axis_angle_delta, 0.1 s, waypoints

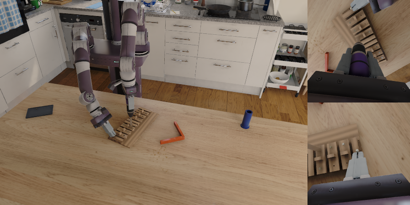R 578 184 38, 20 59 -78, 95 -32 0, 2. L 491 262 178, 0 0 -100, -84 -55 0, 35. Base. Camera 1397 602 876, -79 -19 -58, -23 97 0

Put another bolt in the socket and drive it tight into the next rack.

right position: -0.1 -0.1 -0.7; rotation: -0.81 -0.31 0.50 1.1; gripper: 0.0
left position: 0.0 0.0 0.2; rotation: -0.26 -0.38 -0.89 0.3; gripper: 2.6
base: 0.0 -0.1 0.0
